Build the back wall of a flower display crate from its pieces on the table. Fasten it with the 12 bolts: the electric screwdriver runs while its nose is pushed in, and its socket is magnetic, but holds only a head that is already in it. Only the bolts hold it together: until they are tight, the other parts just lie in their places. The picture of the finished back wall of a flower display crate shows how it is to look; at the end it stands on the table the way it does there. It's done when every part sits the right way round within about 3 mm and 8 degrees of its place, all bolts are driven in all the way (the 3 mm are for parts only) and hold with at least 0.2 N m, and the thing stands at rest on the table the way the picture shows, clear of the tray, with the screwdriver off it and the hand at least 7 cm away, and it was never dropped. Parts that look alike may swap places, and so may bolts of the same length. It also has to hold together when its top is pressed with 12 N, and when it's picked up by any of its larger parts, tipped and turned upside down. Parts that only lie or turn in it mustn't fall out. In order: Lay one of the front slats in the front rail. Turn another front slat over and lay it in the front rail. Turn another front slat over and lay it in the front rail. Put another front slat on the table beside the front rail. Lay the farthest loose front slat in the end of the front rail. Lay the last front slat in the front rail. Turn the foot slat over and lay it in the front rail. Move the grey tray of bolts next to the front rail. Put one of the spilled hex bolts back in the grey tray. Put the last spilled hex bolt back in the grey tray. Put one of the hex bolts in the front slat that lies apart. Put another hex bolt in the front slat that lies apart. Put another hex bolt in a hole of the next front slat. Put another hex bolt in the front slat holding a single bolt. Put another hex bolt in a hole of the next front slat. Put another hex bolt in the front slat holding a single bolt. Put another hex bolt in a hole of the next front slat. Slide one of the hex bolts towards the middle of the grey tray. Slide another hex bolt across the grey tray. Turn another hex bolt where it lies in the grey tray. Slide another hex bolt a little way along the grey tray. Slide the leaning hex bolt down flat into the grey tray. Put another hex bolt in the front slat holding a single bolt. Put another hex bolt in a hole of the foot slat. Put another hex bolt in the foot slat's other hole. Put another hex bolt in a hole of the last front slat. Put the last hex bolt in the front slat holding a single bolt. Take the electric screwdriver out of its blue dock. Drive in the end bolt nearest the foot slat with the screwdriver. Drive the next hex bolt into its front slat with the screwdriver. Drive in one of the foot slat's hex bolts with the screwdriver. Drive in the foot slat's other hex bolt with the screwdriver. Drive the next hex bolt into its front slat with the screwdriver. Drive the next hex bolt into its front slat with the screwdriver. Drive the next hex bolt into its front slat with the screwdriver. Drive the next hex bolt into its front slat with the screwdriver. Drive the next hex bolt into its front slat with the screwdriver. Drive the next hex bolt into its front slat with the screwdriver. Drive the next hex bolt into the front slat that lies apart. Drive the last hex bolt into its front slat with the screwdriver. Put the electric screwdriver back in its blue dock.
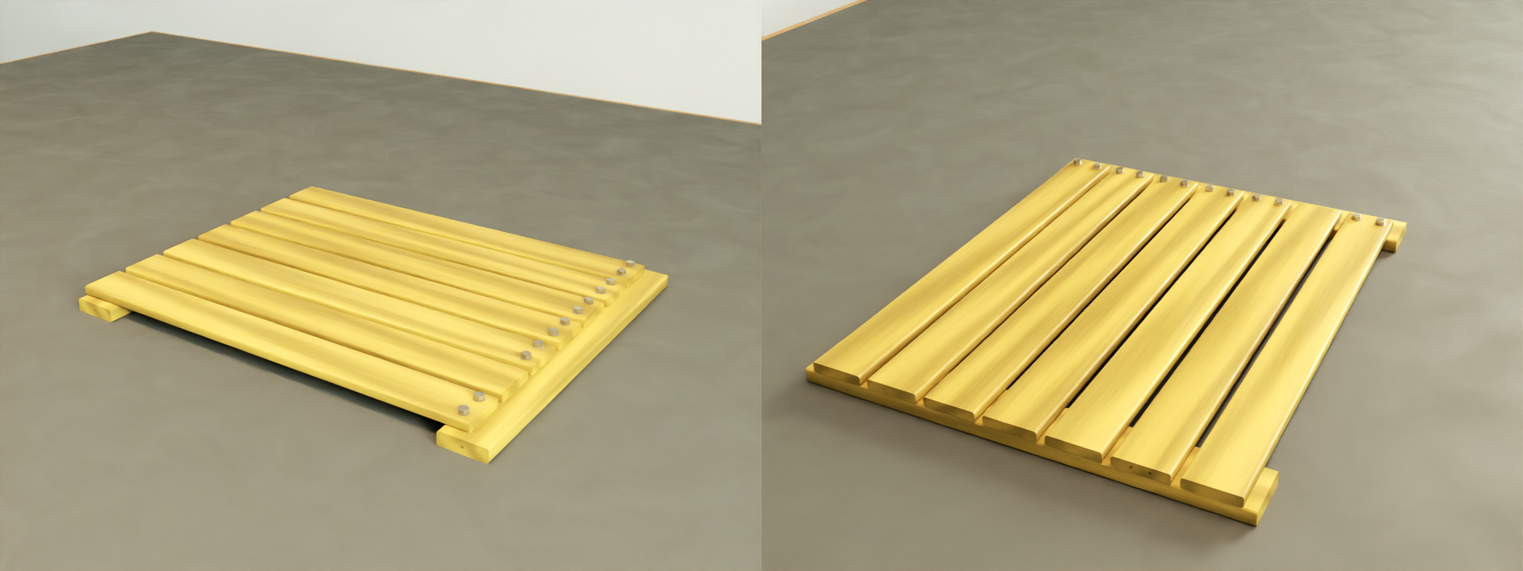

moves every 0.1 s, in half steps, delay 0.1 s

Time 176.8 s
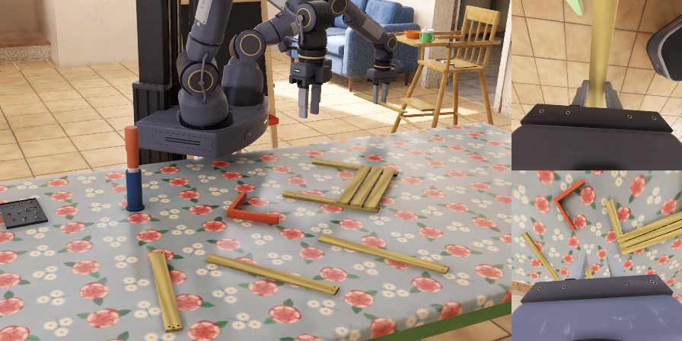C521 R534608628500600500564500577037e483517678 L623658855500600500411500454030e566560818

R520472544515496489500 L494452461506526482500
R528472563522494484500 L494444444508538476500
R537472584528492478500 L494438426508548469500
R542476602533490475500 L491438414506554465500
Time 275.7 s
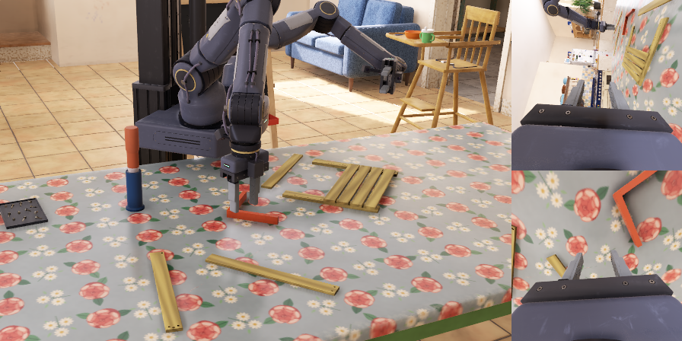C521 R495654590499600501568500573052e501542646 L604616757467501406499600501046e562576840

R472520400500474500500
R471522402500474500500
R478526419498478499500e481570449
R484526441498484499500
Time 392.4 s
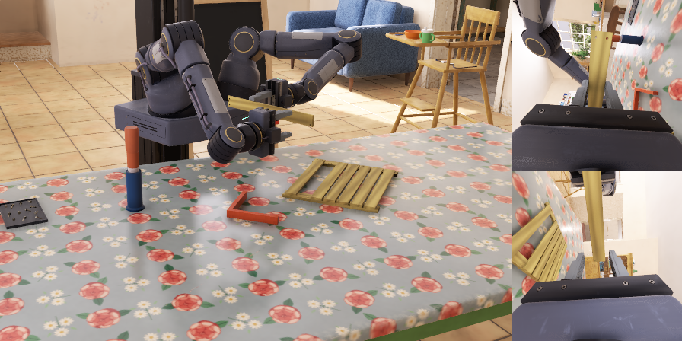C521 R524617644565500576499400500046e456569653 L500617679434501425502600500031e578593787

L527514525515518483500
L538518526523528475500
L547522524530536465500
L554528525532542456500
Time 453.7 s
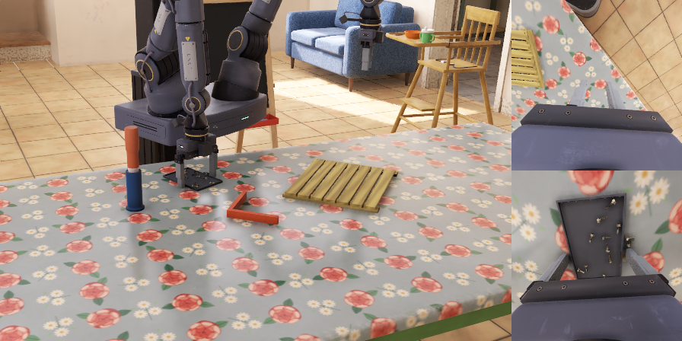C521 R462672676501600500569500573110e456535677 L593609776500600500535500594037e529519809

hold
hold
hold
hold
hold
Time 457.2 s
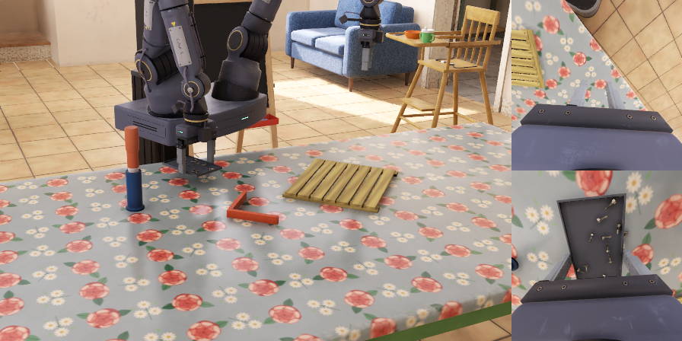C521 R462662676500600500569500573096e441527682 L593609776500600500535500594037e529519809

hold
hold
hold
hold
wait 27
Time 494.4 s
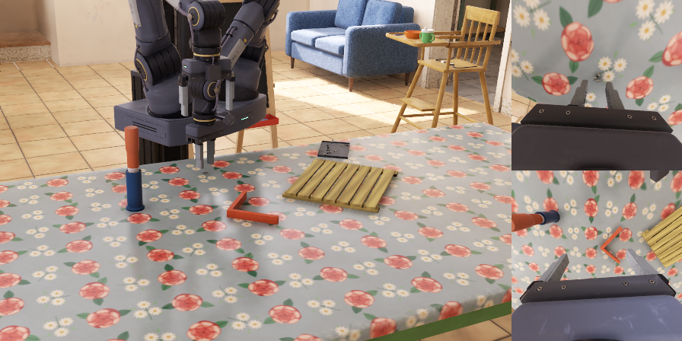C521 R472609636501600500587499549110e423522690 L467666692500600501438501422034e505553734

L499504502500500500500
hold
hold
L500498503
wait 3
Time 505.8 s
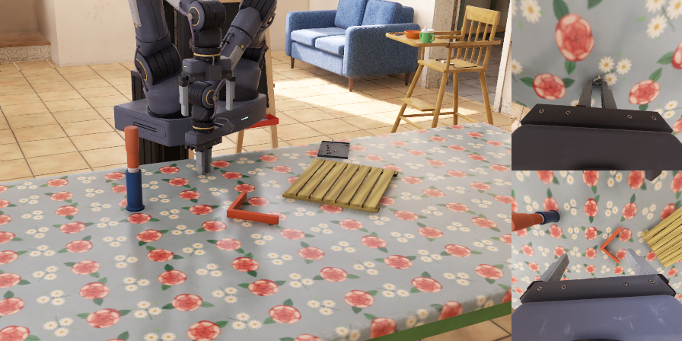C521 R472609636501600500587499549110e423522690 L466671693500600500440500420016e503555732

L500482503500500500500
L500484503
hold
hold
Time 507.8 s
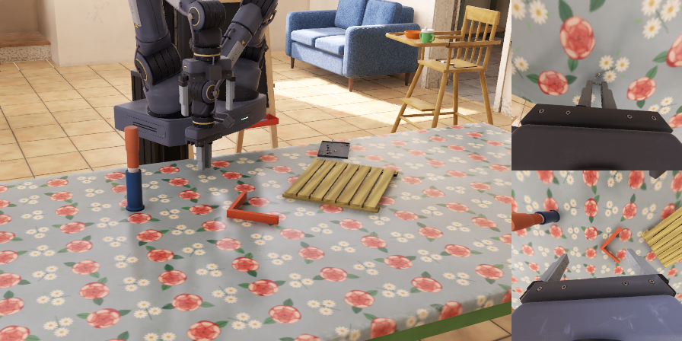C521 R472609636501600500587499549110e423522690 L466668693500600500440500420016e504553733

L525478516500484500500
L543472526500472500500
L560466537500462500500
L577462544500454500500
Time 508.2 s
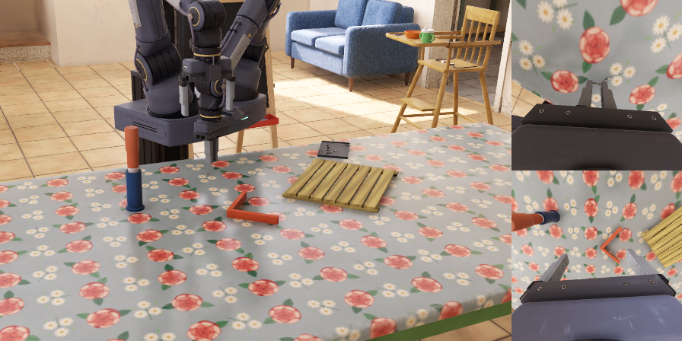C521 R472609636501600500587499549110e423522690 L473663697500600500453500412016e507549737

L585464547500450500500
L588468549501448498500
L587472554501446498500
L585476553501446498500
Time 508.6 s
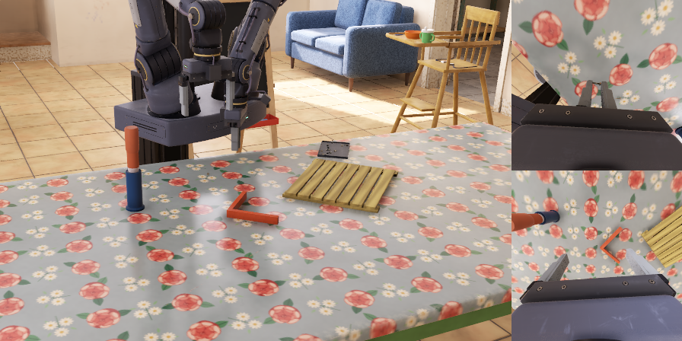C521 R473609636501600500587499549110e423522690 L490656707500600499488500401016e516538748

L591480552500444500500
L592486550500446500500
L594492551500446500500
L594494551501446498500
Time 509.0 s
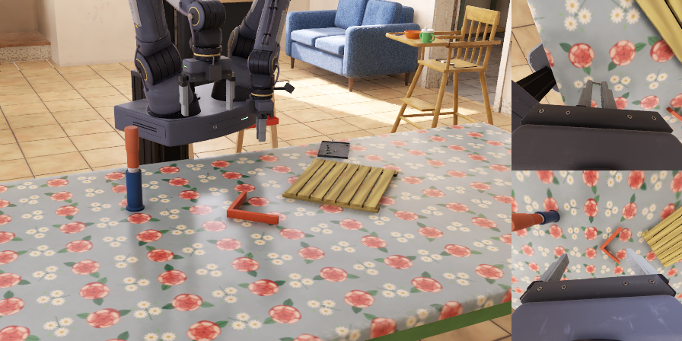C521 R473609636501600500587499549110e423522690 L510653717500600499528499404016e523531760

L592494550501444498500
L591494552500444500500
L589498555500446500500
L592506557500444500500
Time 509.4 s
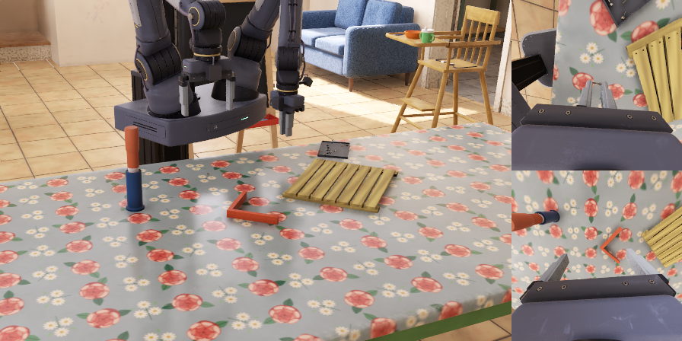C521 R472609636501600500587499549110e423522690 L529652728500600500564500423016e530528770

L593514553501444498500
L595520550501444498500
L594522551501446498500
L591524552500448500500
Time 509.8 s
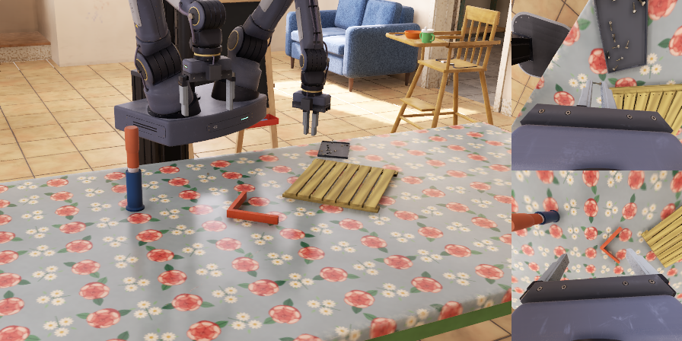C521 R473609636501600500587499549110e423522690 L548655738500600501589500455016e536529777

L588526549498448499500
L574528542500456500500
L562530533501464498500
L542528524501474498500
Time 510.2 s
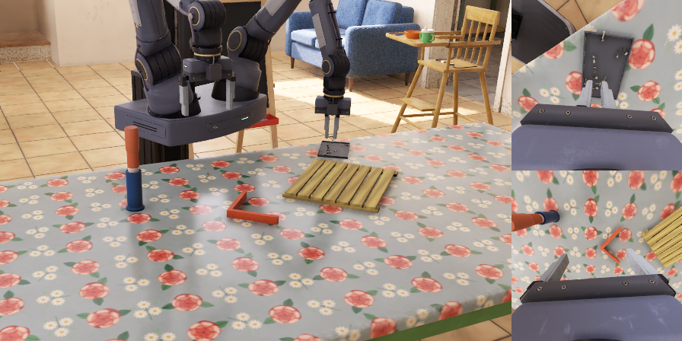C521 R473609636501600500587500549110e423522690 L565661748500600501599500488016e544533780

L524524515498484499500
L511518508498492499500
L502514504
L499508502
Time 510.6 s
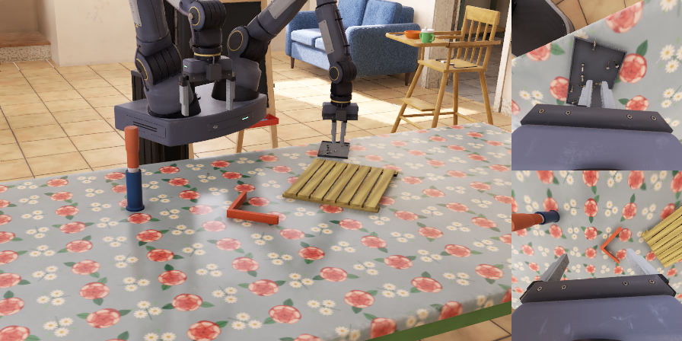C521 R473609636501600500587500549110e423522690 L570666750501600500600500499016e549537779

hold
hold
hold
L499498502
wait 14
L499504502
L500508503
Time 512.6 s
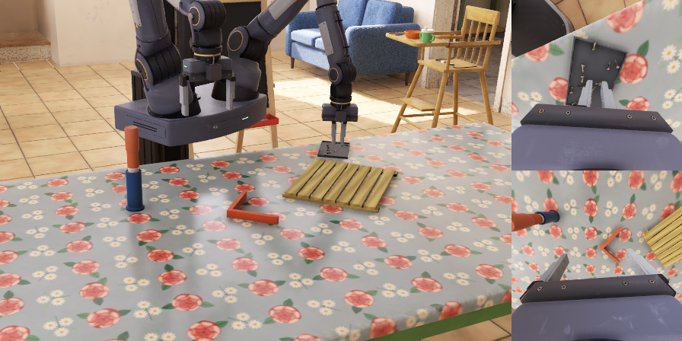C521 R473609636501600500587500549110e423522690 L570667750501600501600499498016e549538778

L500510503
L499510502
L497510500
L497510500
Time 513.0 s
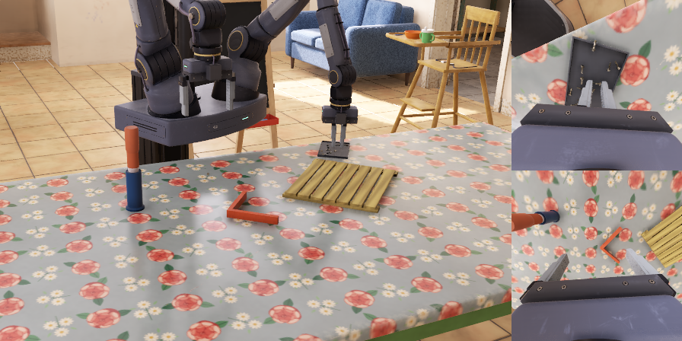C521 R473609636501600500587500549110e423522690 L570669751501600501600499498016e550539777

L497510500499500502500
L497508500
L499506502
L499498502
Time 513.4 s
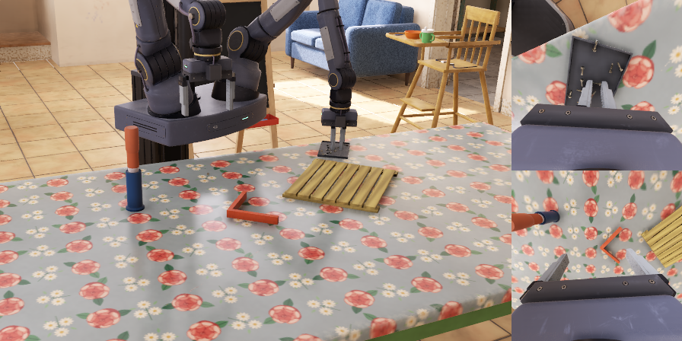C521 R473609636501600500587500549110e423522690 L570671750500600500600500498016e551541776

hold
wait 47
L499500502500500500515
L499500502500500500507
hold
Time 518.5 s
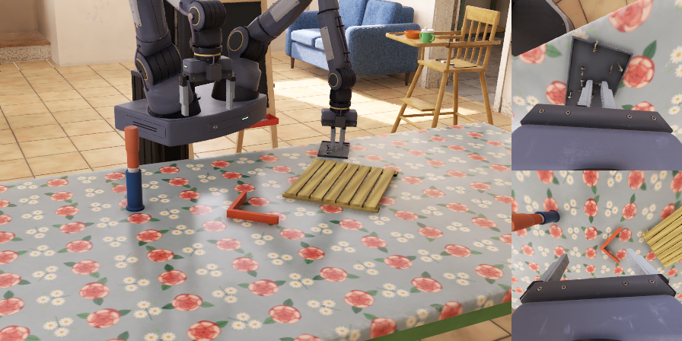C521 R473609636501600500587500549110e423522690 L570671751500600500600500498016e551541776

hold
hold
hold
L499496502
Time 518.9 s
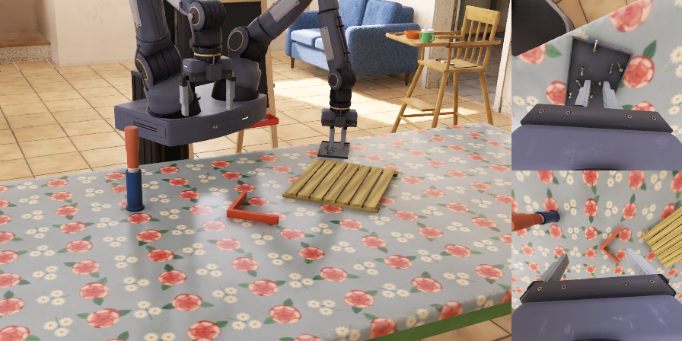C521 R473609636501600500587500549110e423522690 L570671751500600500600500498023e551541776

L497490500
L492482497500502500508
L483474493500508500500
L469468485500514500500
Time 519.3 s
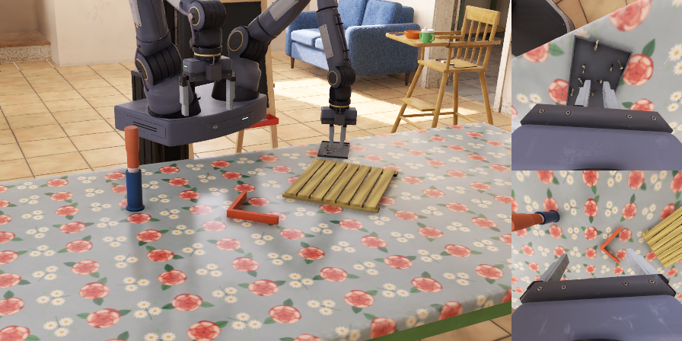C521 R473609636501600500587500549110e423522690 L569668750500600500600500497023e550539777

L452464475500520500500
L436464463500526500500
L418466452500532500500
L411470449500536500500
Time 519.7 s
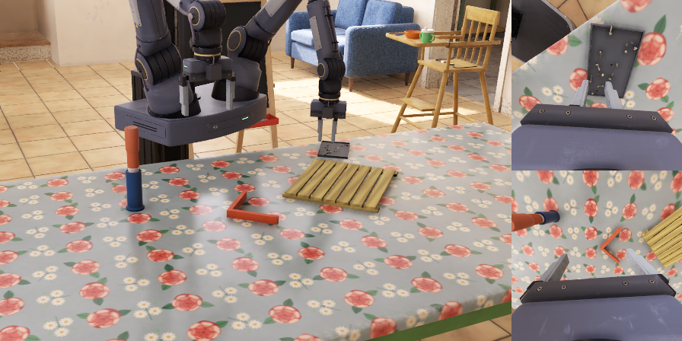C521 R473609636501600500587500549110e423522690 L558661743500600500598500481031e544534777

L411468449500536500500
L411468449500538500500
L412470448500538500500
L410478447500538500500
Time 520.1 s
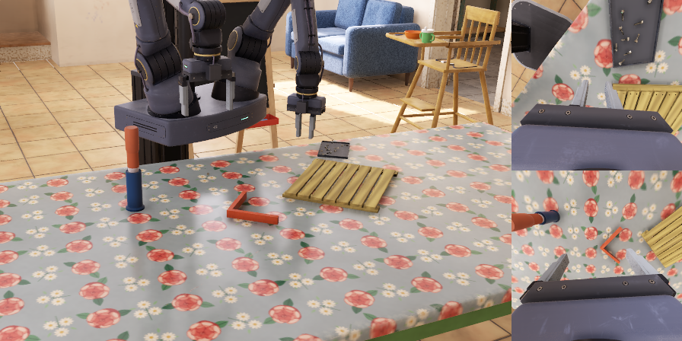C521 R473609636501600500587500549110e423522690 L539655732501600500590500455031e534529772

L410488447500538500500
L411494449499536502500
L407496447499538502500
L405498447500538500500
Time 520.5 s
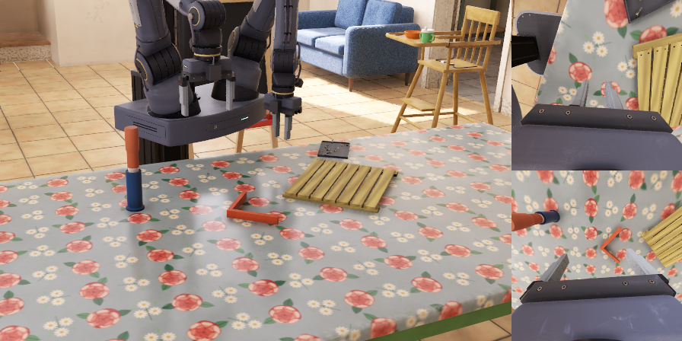C521 R473609636501600500587500549110e423522690 L521652721501600500574500433031e526529765

L403502449500538500500
L407508451499538502500
L412512451499538502500
L413516449499538502500
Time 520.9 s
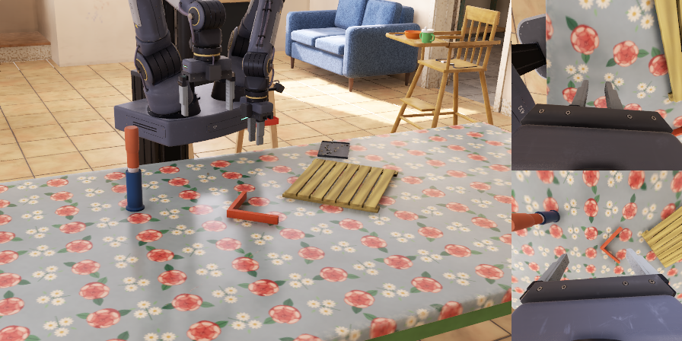C521 R472609636501600500587500549110e423522690 L501654710501600500552500415031e518532756

L410520447498536499500
L409526448498536499500
L408530450499536502500
L420532456499532502500
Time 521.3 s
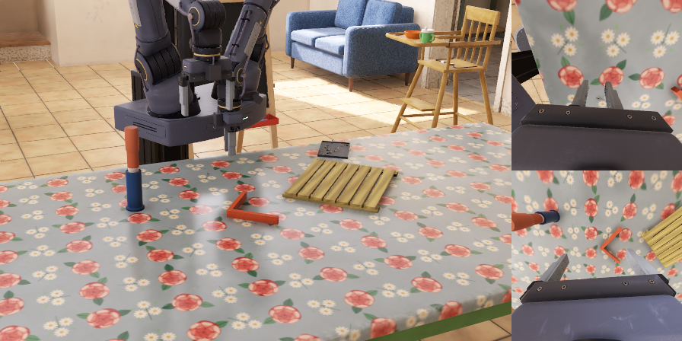C521 R472609636501600500587500549110e423522690 L482659698501600500528500404031e509540744

L434532464497526500500
L452528477498518499500
L471524489500510500500
L485520497499506502500
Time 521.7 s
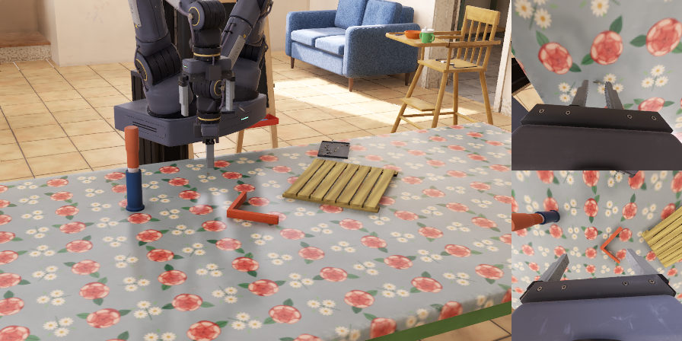C521 R472609636501600500587500549110e423522690 L470665691501600500511500401031e501549736

L494514501
L499506502
hold
hold
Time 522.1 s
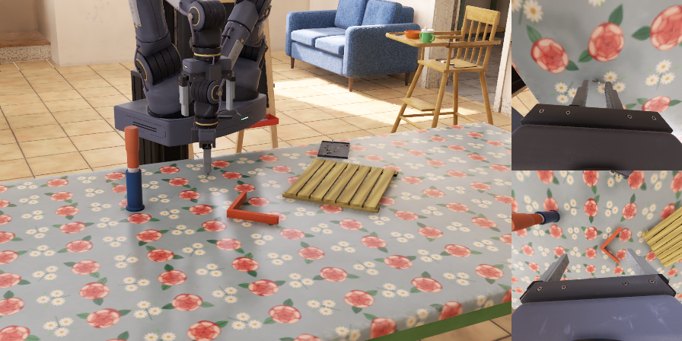C521 R473609636501600500587500549110e423522690 L468668691500600500509500400031e499551734

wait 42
L500502503500498500491
L500506503
L500508503500498500500
L500508503500498500500
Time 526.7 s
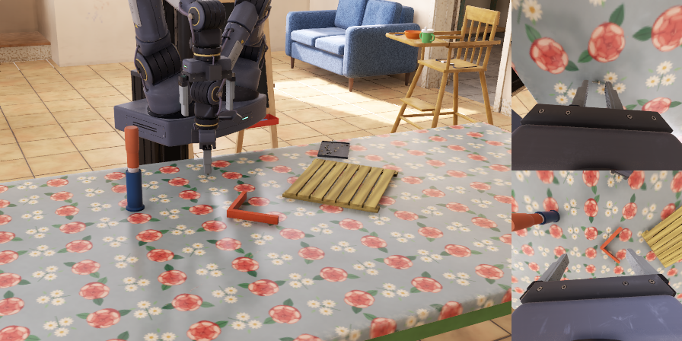C521 R472609636501600500587500549110e423522690 L468669691500600500510500401031e499552733

L502508504
L502508504500498500500
L502508504
L500506503
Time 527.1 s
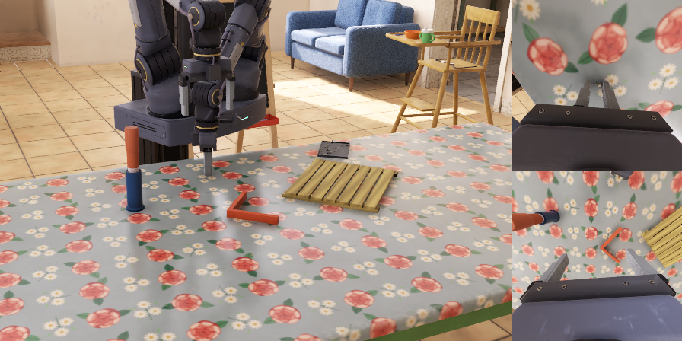C521 R472609636501600500587500549110e423522690 L469671691500600500512500401022e499553733

L500504503
L500504503
L500498503
hold
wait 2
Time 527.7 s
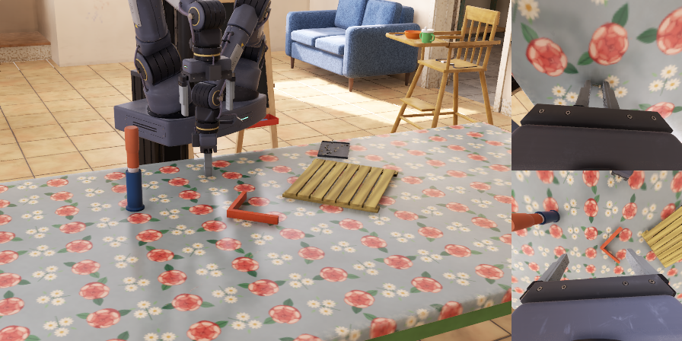C521 R472609636501600500587500549110e423522690 L469672691500600500512500401022e499554732

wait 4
L499500502500500500491
hold
hold
hold
L500498503
hold
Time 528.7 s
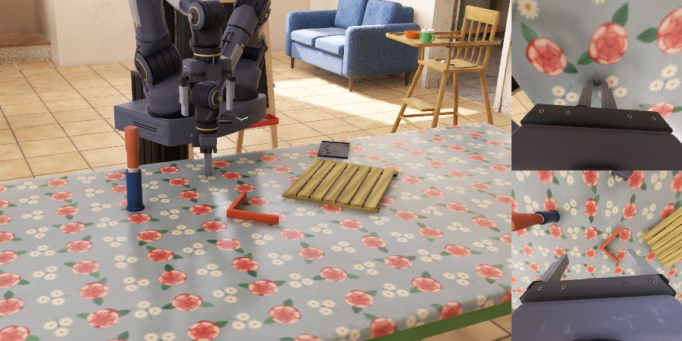C521 R472609636501600500587499549110e423522690 L469672691500600500512500401016e499554732

hold
L500492503500500500496
L500486503
L499482502
L499482502
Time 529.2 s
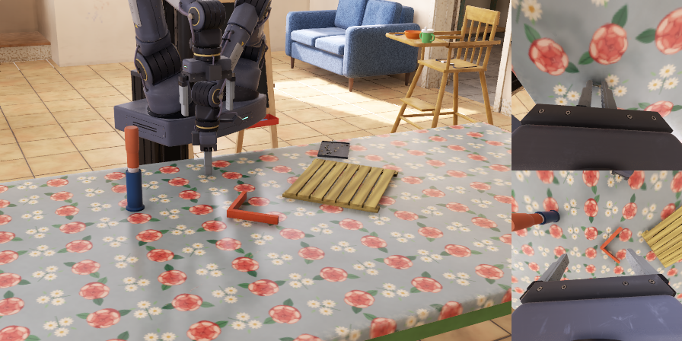C521 R472609636501600500587500549110e423522690 L469670691500600500512500401016e499553733

L499488502
hold
hold
L500498503
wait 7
L500496503
L502492504498498499500
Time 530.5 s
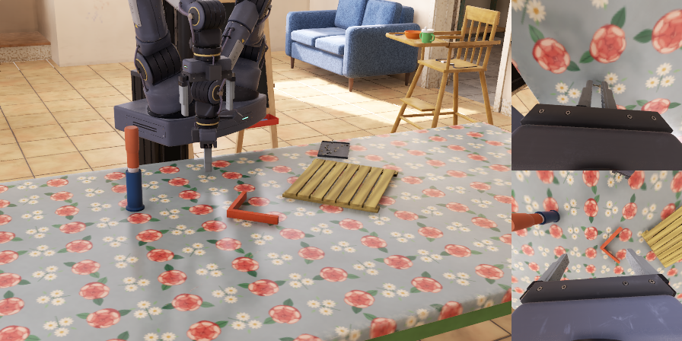C521 R472609636501600500587500549110e423522690 L469668691500600500512500401016e500551734

L508484509500492500500
L524476515500480500500
L543470522500466500500
L560468529500452500500
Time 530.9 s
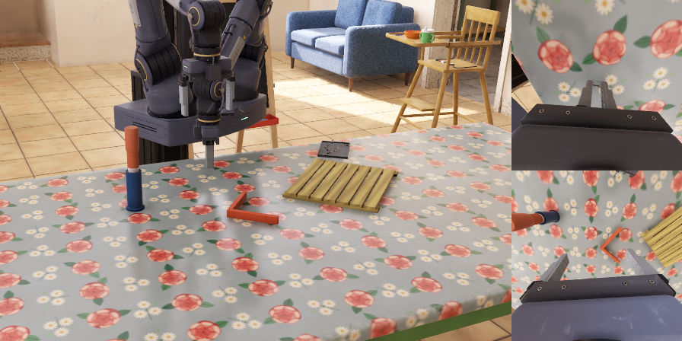C521 R472609636501600500587499549110e423522690 L471665692500600500518500402016e501548736

L574466534500442500500
L585466540500436500500
L591466542500430500500
L594470541501430498500
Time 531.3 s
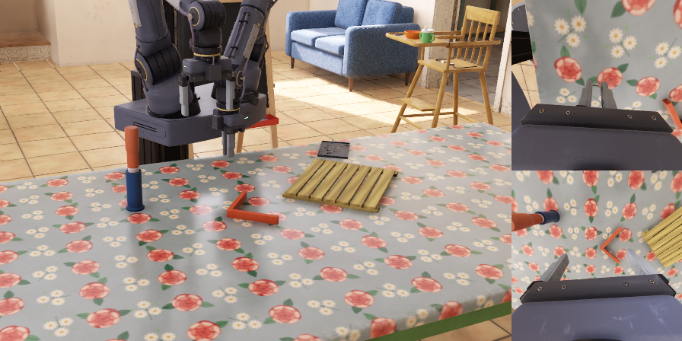C521 R473609636501600500587499549110e423522690 L486658699500600500555499417016e507539744

L592474540501430498500
L591478542500428500500
L587482544500430500500
L588486542500430500500
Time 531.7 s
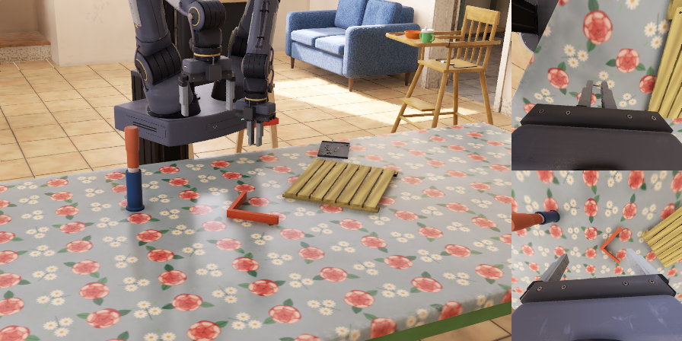C521 R472609636501600500587499549110e423522690 L505653707500600500589500455016e514532754

L591492545501430498500
L593496546501430498500
L588500545500430500500
L587504544500428500500
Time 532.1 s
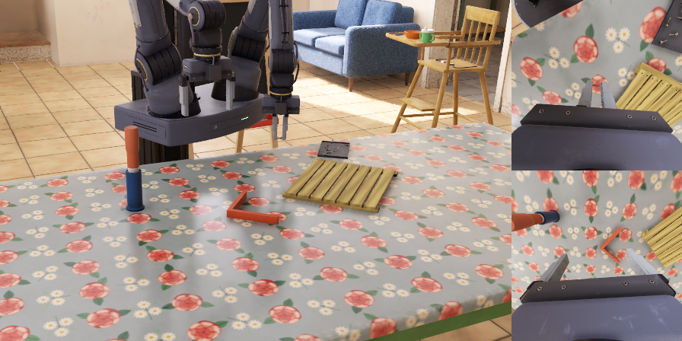C521 R473609636501600500587499549110e423522690 L524651716501600501600499504016e519529761

L584510541500430500500
L586514541500430500500
L590518543500430500500
L587522544501432498500
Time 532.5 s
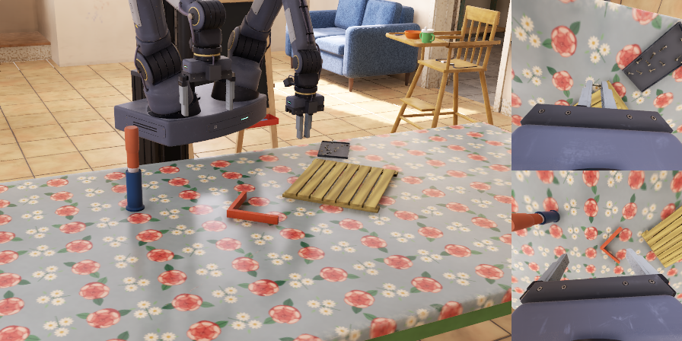C521 R472609636501600500587499549110e423522690 L542653725500600501584500554016e525529764

L587526544501432498500
L586528541500434500500
L583530539498438499500
L565530530500450497500
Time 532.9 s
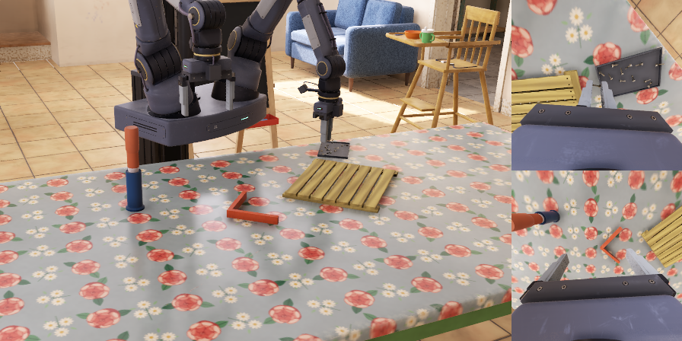C521 R472609636501600500587499549110e423522690 L560659733499600501548499588016e533534764

L546528521501462498500
L529524514500476500500
L516518509500488500500
L505512504
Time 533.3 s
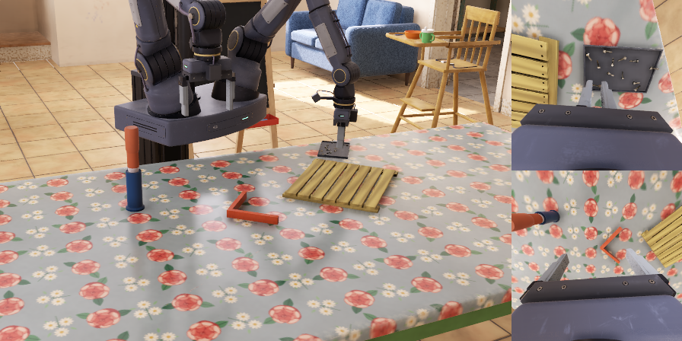C521 R473609636501600500587500549110e423522690 L571665738499600501520499598016e540539762

L500508500
hold
hold
hold
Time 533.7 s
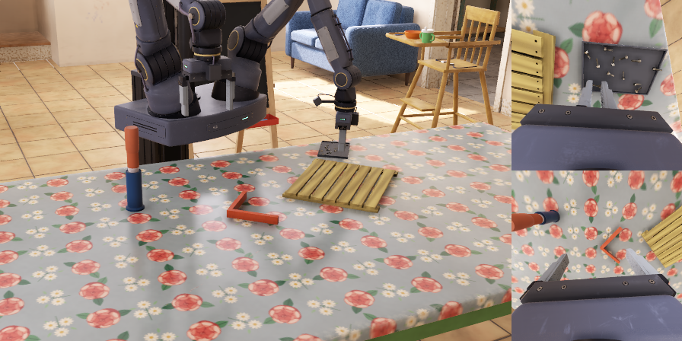C521 R473609636501600500587500549110e423522690 L572667738500600501519499598016e541540761

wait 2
L497500500
L497504500498500499500
L497510500
L497514500
L497514500498500499500
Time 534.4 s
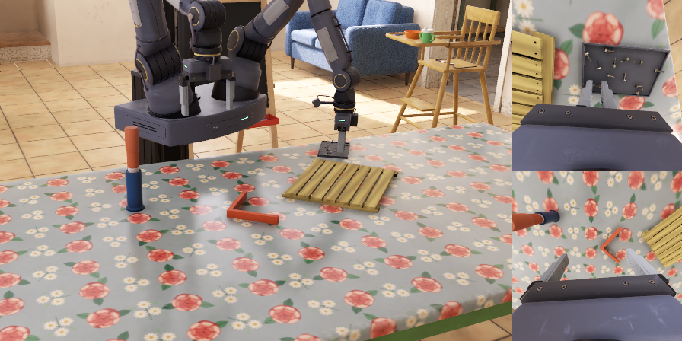C521 R473609636501600500587500549110e423522690 L572668738500600501519499598016e541541761

L497510500
L498506503
hold
hold
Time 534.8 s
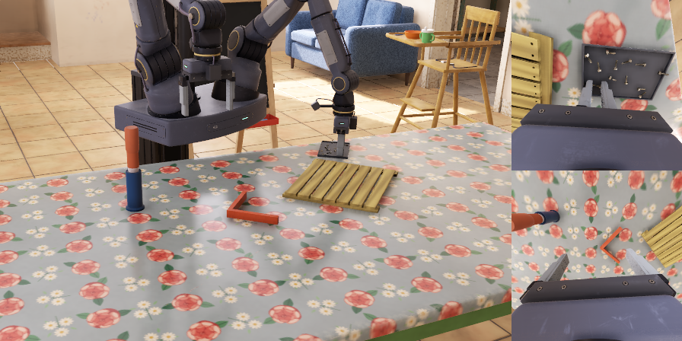C521 R473609636501600500587500549110e423522690 L571671738501600500519500598016e542542760

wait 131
L500500500500500500514
L500500500500500500507
hold
L500498503
hold
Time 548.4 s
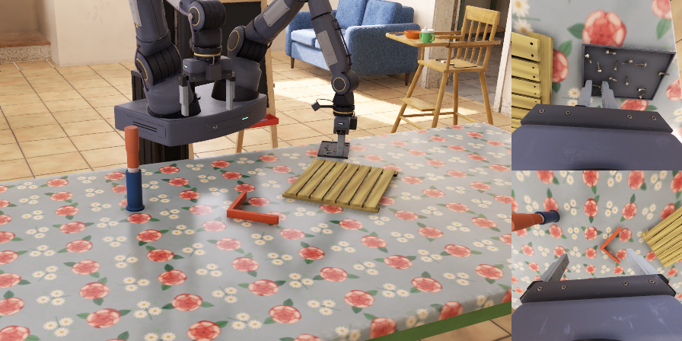C521 R473609636501600500587500549110e423522690 L571671738500600500519500598025e542543760

hold
L499494502
L497488500499498502500
L496482502501498506493
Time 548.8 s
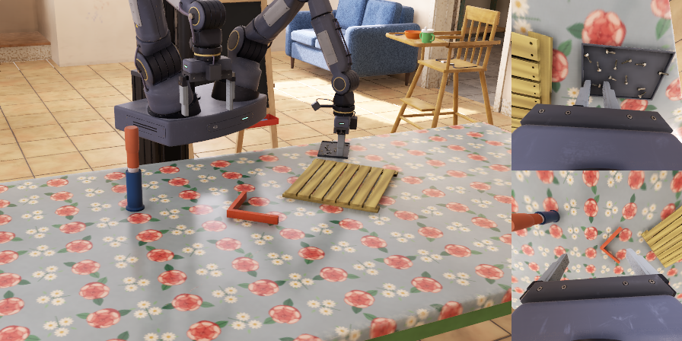C521 R473609636501600500587500549110e423522690 L571670738500600500519500598023e542542760

L493478502502496514500
L489478505504492528500
L485478507506488542500
L481480509505484554500
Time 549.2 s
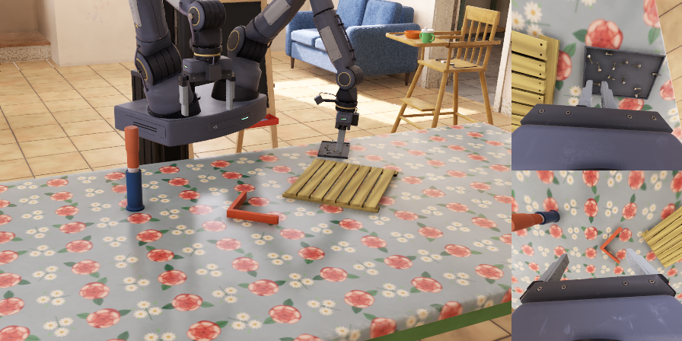C521 R472609636501600500587500549110e423522690 L570666738490599502516500599016e543541763

L477484508507482562500e559554514
L475486507505480568500
L476488505501480570500
L479494505498482563500
